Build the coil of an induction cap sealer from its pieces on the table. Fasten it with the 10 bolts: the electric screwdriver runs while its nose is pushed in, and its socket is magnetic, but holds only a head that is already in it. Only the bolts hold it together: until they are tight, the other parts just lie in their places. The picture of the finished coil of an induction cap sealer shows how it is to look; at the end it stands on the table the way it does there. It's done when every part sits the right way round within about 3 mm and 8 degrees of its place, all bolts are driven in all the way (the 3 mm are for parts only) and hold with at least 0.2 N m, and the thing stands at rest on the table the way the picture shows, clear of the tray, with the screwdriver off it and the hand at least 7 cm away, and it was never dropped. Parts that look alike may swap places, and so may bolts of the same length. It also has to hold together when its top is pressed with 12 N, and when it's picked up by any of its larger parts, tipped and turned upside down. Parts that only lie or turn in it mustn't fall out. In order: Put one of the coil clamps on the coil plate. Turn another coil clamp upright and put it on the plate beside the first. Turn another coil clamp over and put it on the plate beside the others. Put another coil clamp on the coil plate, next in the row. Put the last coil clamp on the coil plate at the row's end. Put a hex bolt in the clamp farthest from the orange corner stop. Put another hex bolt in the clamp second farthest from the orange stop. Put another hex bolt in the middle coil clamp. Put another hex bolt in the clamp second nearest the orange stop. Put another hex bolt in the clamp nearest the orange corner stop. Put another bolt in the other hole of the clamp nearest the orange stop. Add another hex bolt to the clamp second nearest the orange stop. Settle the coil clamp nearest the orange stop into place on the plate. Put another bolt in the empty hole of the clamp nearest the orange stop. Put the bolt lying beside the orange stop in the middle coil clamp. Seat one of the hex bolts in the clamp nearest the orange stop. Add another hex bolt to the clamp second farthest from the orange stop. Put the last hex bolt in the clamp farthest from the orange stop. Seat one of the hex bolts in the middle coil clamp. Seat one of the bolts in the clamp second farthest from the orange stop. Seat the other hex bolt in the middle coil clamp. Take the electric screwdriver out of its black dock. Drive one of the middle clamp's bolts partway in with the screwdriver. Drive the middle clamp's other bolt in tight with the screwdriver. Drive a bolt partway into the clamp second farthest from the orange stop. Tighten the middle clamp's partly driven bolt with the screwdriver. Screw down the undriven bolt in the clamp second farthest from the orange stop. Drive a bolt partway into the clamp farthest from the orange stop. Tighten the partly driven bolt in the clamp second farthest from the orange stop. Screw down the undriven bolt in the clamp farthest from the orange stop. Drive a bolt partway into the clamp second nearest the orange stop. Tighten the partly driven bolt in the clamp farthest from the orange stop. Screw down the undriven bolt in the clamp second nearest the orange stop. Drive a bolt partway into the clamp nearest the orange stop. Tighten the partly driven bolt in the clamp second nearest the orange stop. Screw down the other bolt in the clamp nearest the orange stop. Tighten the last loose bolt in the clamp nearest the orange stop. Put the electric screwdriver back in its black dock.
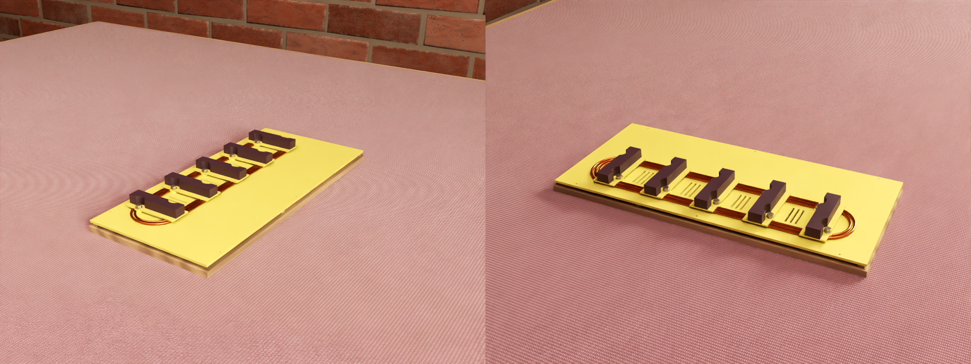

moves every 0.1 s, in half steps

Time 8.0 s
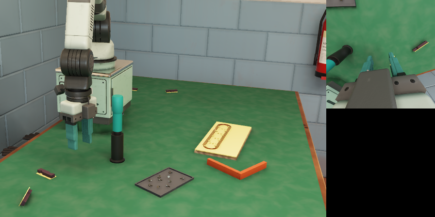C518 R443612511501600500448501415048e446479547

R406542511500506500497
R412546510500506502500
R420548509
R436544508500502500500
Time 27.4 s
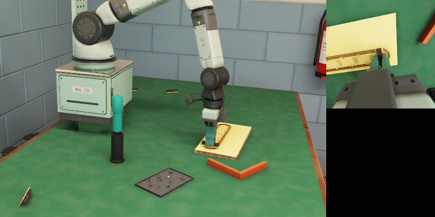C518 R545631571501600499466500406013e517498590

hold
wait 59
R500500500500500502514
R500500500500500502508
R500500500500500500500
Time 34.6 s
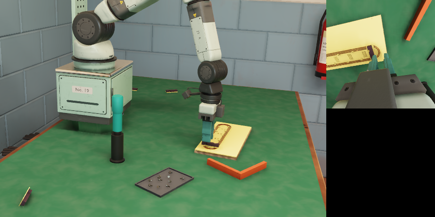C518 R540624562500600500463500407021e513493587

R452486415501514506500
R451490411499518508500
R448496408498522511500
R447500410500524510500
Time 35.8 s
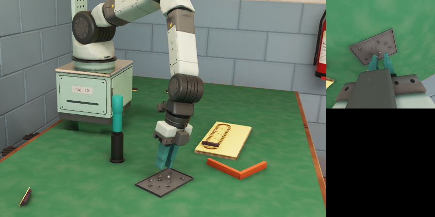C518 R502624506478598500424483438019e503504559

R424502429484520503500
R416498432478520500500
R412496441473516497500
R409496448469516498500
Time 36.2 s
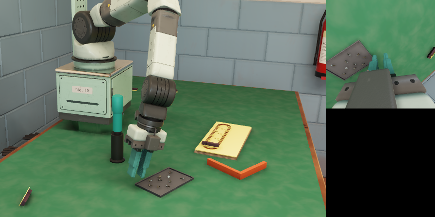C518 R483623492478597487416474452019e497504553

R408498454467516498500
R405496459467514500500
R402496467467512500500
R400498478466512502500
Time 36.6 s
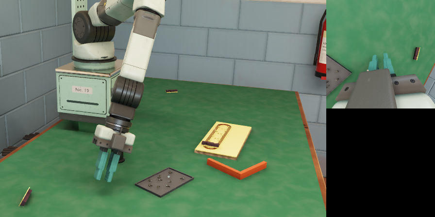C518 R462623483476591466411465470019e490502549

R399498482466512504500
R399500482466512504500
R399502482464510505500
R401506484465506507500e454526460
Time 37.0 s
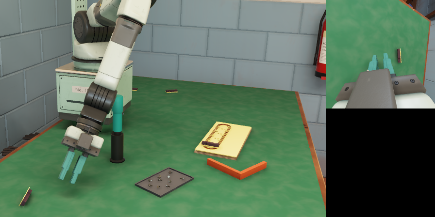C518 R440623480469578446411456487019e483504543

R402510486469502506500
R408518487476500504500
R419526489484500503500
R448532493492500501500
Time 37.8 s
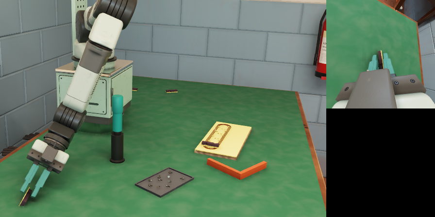C518 R419631477466567434412452495019e468517530

R500502500
hold
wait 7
R500500500500500500493
hold
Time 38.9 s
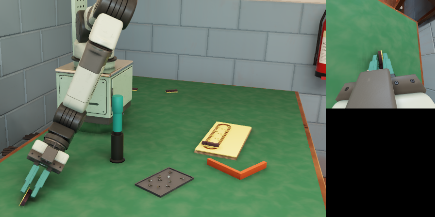C518 R419632477466567434412452495012e468517530

hold
R500500500500500500496
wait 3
R500500500500500500497
R500500500500500500497
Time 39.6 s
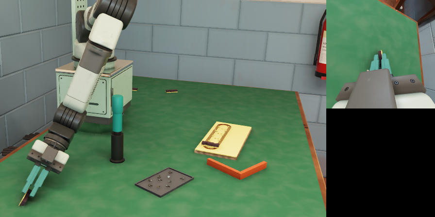C518 R419632477466567434412452495010e468517530

R500500500500500500497
R500500500500500500497
R500500500500500500497
R500500500500500500497
R500500500500500500497
R500500500500500500497
R500500500500500500497
R500500500500500500497
R500500500500500500497
R500500500500500500497
R500500500500500500497
R500500500500500500497
R500500500500500500497
R500500500500500500497
R500500500500500500497
R500500500500500500497
R500500500500500500497
R500500500500500500497
R500500500500500500497
R500500500500500500497
R500500500500500500497
R500500500500500500497
R500500500500500500497
R500500500500500500497
R500500500500500500497
R500500500500500500497
R500500500500500500497
R500500500500500500497
R500500500500500500497
R500500500500500500497
R500500500500500500497
R500500500500500500497
R500498500500500500497
R500486500500500500497
R500472500500506498497
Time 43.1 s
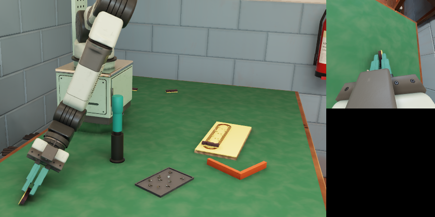C518 R419630477466567434412452496010e468516531

R506460501501526496497
R513456504503544493500
R517464505502552491497
R515476505504556489497
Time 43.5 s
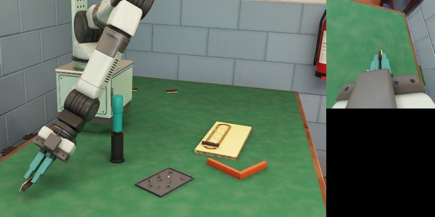C518 R421622478451571449413457524010e479511537

R519484505505556485497
R525486503505554481500
R525488505502552479497
R522490508502552479500
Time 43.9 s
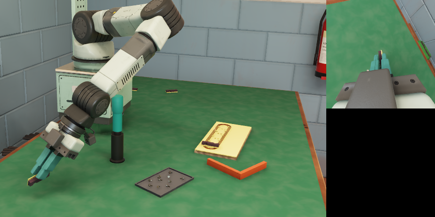C518 R426619479446580472424468556010e500525547

R520494510504550477500
R521496512505550475500
R519496513503550471500
R519498513501548471500
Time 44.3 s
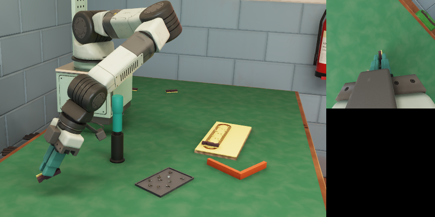C518 R430618482457590493445480581010e499528545

R519500513500546469500
R521502512500546467500
R522502510498544466500
R523504512496544466500
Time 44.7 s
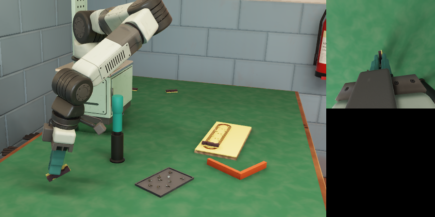C518 R435618484480598503472492596010e491522541

R523504514493544465500
R523504516493544465500
R525504514493544465500
R525504514491542465500
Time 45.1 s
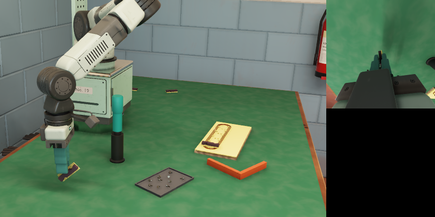C518 R440619487507600500505500600010e482515538

R525504514487542464500e466468492
R525506514485542464500
R525508514486542466500
R527506513486540466500
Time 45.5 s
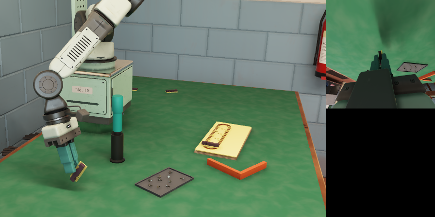C518 R446620490530594483537505593010e475508536

R527506513482540467500
R528508511480542467500e479494494
R530510511480542467497
R530512511480542469500
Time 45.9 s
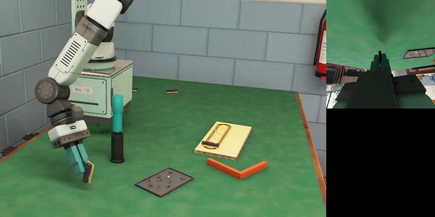C518 R452622493542580458565505576010e469506535

R533516512478542471500
R533522512477540476500
R520528508483530485500
R511532506490518492500
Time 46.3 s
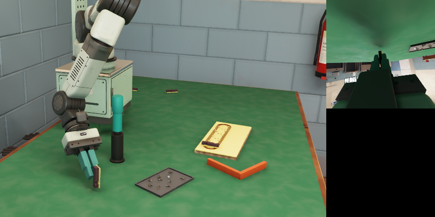C518 R458628495540567437583503556010e470514532

R505524503
R502514500
R502506500500500498500
hold
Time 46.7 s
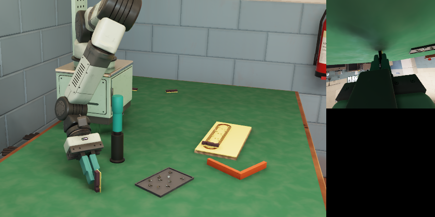C518 R459630495540565436584502554010e470518531

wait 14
R500502498
R500502498500500500528
hold
hold
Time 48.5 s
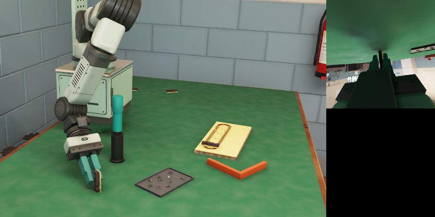C518 R459630495540565436584502554024e470518531

R500502500
hold
hold
R498500500500498500500
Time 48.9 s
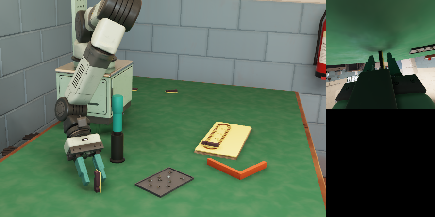C518 R459631495540565436584502554038e470518531

R498500498500494500500
R500500498500490500500e500506498
R500502498500480500500
R500502498502472500500
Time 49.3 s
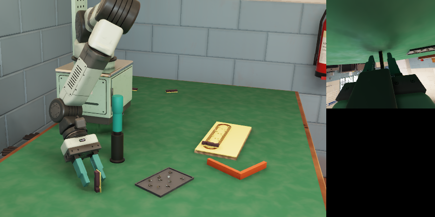C518 R458631495547565441577502564038e469520530

R498500498502466500500
R498500498500462500500
R498500498500462500500
R497500496500462500500
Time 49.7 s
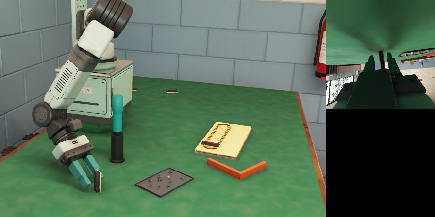C518 R458631494560566454559502581038e464522528

R499502494502462500500
R499502494502462500500e488522492
R499500496500464500500
R502500498500464498500
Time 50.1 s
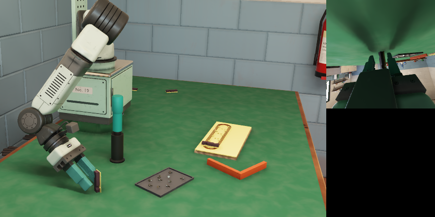C518 R458631493571566476531501595038e462526526

R501502496500462498500
R502502498502462500500
R502500498502462500500e495528495
R502502498500462498500
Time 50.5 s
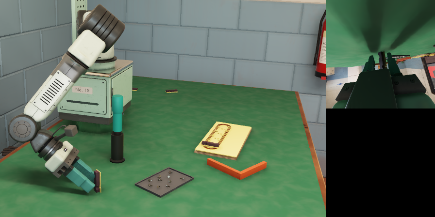C518 R458631493575565495506500600038e459532525

R503502495500462498500
R501500496500462500500
R502498498500462500500
R502500498500462500500
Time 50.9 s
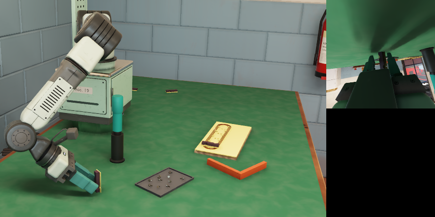C518 R459631492573565520473500596038e457537524

R502500498502464500500
R502502500502464498494e494536499
R502502500500466498500
R502502500500472500500
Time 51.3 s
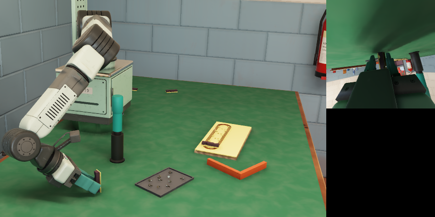C518 R459632492566564539449500586032e456544524

R500500498500482500500
R500500500500490498500
R502500500500496500500
hold
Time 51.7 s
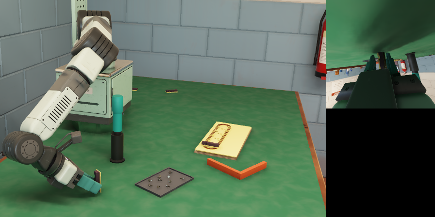C518 R459631492563564544443500582032e455546524

R500500500500500500500
hold
hold
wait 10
R500500500500500500493
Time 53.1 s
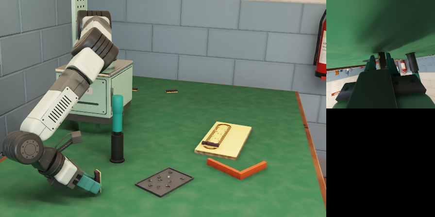C518 R459631492563564544443500582032e455546524

hold
R500500500500500500493
R500500500500500500493
R500500500500500500493
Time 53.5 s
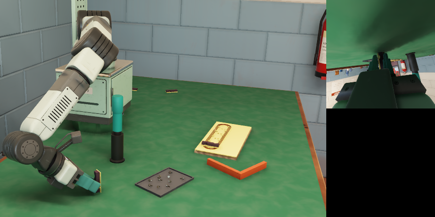C518 R459631492563564544443500582018e455546524

R500500500500500500493
R500500500500500500495
hold
hold
R500500500500500500496
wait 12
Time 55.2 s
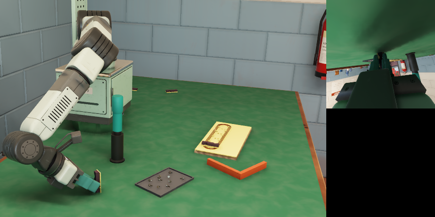C518 R459631492563564544443500582013e455546524

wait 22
R500496500
R502486500
R509474504
R528466517498502502500
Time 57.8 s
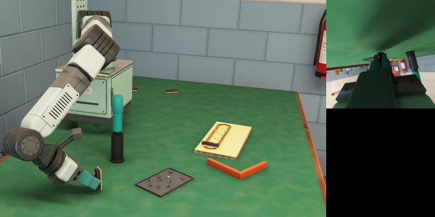C518 R460629492563564544443500582013e456544524

R550464527496506509500
R566472539491510516500e602428536
R576482545486514523500
R578490547485518529500
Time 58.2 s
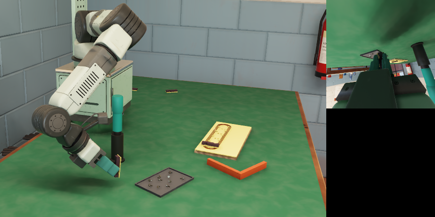C518 R473623500559573534450500586013e476528531

R576494547484522534500
R578500548484522534504e618446596
R577502551486522535500
R575500553488522535500
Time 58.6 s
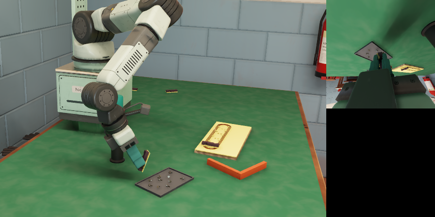C518 R490622510542589517465499594013e501516551

R571498552488522535500
R567498555490522534500e578484626
R566496559492522536500
R565496563492520536500
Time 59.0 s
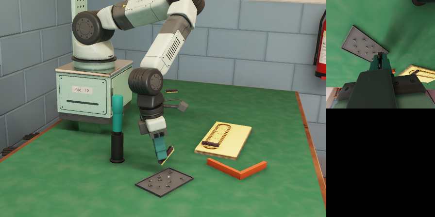C518 R505622522519598505481499598012e518512578

R563496568494520536500
R562496572497522537500e542528628
R560496572497522537500
R556500573499522537500
